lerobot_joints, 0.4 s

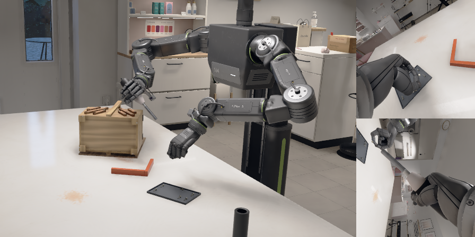R joints 74 49 -99 119 -28 -24 58, 529 -23 244, 79 27 -54, 2 88 47, 0, tips 13 40 102, 16 46 104, 5 27 96, -11 39 103, -24 39 90. L joints 36 65 -66 125 22 -61 87, 451 217 94, 5 -22 -97, -98 -21 0, 0, tips 15 -35 90, 16 -45 91, 5 -37 52, -9 -37 47, -19 -35 42. Torso joints 743. Base. Camera 1152 1484 622, -47 -84 -26, -88 48 4
{"right_j1.pos": 74.4, "right_j2.pos": 49.0, "right_j3.pos": -98.9, "right_j4.pos": 118.8, "right_j5.pos": -27.6, "right_j6.pos": -23.7, "right_j7.pos": 57.7, "right_grip.pos": 0, "right_thumb_x.pos": 13.0, "right_thumb_y.pos": 39.5, "right_thumb_z.pos": 101.6, "right_index_x.pos": 16.0, "right_index_y.pos": 45.9, "right_index_z.pos": 103.6, "right_middle_x.pos": 5.1, "right_middle_y.pos": 26.6, "right_middle_z.pos": 96.0, "right_ring_x.pos": -10.5, "right_ring_y.pos": 39.1, "right_ring_z.pos": 102.6, "right_little_x.pos": -23.6, "right_little_y.pos": 38.8, "right_little_z.pos": 90.5, "left_j1.pos": 36.0, "left_j2.pos": 64.6, "left_j3.pos": -66.1, "left_j4.pos": 125.0, "left_j5.pos": 21.7, "left_j6.pos": -61.0, "left_j7.pos": 87.0, "left_grip.pos": 0, "left_thumb_x.pos": 15.0, "left_thumb_y.pos": -34.7, "left_thumb_z.pos": 89.7, "left_index_x.pos": 15.8, "left_index_y.pos": -44.7, "left_index_z.pos": 91.1, "left_middle_x.pos": 5.3, "left_middle_y.pos": -37.4, "left_middle_z.pos": 52.4, "left_ring_x.pos": -8.9, "left_ring_y.pos": -36.6, "left_ring_z.pos": 46.8, "left_little_x.pos": -18.6, "left_little_y.pos": -34.8, "left_little_z.pos": 42.4, "t1.pos": 743.0, "forward.pos": 0.0, "left.pos": 0.0, "turn_left.pos": 0.0}

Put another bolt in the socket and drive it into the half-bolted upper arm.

{"right_j1.pos": 63.0, "right_j2.pos": 40.6, "right_j3.pos": -95.4, "right_j4.pos": 115.8, "right_j5.pos": -24.3, "right_j6.pos": -37.9, "right_j7.pos": 64.5, "right_grip.pos": 0, "right_thumb_x.pos": 14.7, "right_thumb_y.pos": 55.2, "right_thumb_z.pos": 94.7, "right_index_x.pos": 16.7, "right_index_y.pos": 31.8, "right_index_z.pos": 97.2, "right_middle_x.pos": 5.1, "right_middle_y.pos": 25.6, "right_middle_z.pos": 96.0, "right_ring_x.pos": -10.5, "right_ring_y.pos": 39.0, "right_ring_z.pos": 102.6, "right_little_x.pos": -21.5, "right_little_y.pos": 37.0, "right_little_z.pos": 89.5, "left_j1.pos": 35.9, "left_j2.pos": 64.6, "left_j3.pos": -66.1, "left_j4.pos": 125.1, "left_j5.pos": 21.7, "left_j6.pos": -61.0, "left_j7.pos": 87.1, "left_grip.pos": 0, "left_thumb_x.pos": 17.9, "left_thumb_y.pos": -51.6, "left_thumb_z.pos": 77.7, "left_index_x.pos": 19.8, "left_index_y.pos": -28.8, "left_index_z.pos": 79.1, "left_middle_x.pos": 5.3, "left_middle_y.pos": -37.4, "left_middle_z.pos": 52.3, "left_ring_x.pos": -9.0, "left_ring_y.pos": -36.8, "left_ring_z.pos": 46.5, "left_little_x.pos": -18.3, "left_little_y.pos": -34.8, "left_little_z.pos": 42.5, "t1.pos": 743.1, "forward.pos": 0.0, "left.pos": -0.2, "turn_left.pos": 0.0}
